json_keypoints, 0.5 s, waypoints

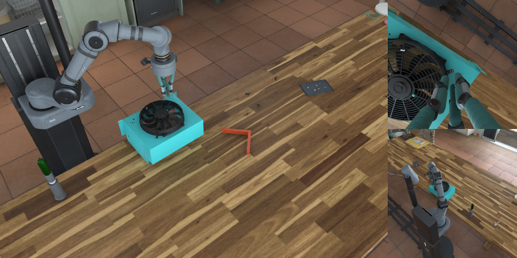R 386 437 184, -1 0 -100, -97 25 1, 13. Base. Camera 1436 -143 1205, -57 39 -72, 59 80 -4
{"arm": {"points": [386.3, 436.8, 303.6, 401.5, 433.1, 183.5, 369.5, 441.3, 183.7]}, "base": [0.0, 0.0, 0.000]}

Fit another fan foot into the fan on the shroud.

{"arm": {"points": [379.6, 443.6, 304.5, 394.8, 439.9, 184.4, 362.8, 448.1, 184.7]}, "base": [0.0, 0.1, 0.000]}
